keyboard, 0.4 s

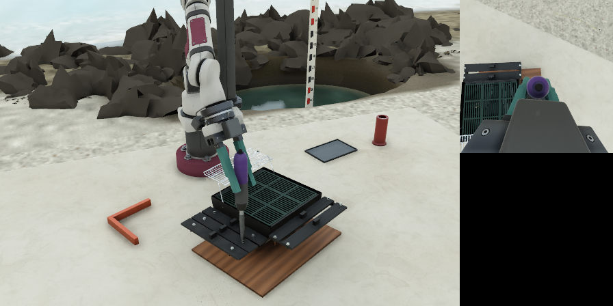R 13 538 871, 31 86 -40, -80 0 -60, 29. Camera 773, -1 47 88, 100 3 0

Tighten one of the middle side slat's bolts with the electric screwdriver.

> d1 f1 s2 x29
